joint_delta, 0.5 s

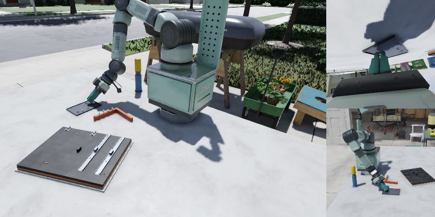R joints 100 69 27 128 -25 -37 -43, 232 -408 30, 62 -33 -71, 47 88 0, 6. Camera 778 489 527, -70 -53 -48, -61 79 3

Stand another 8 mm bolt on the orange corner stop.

R378339474582730564547498
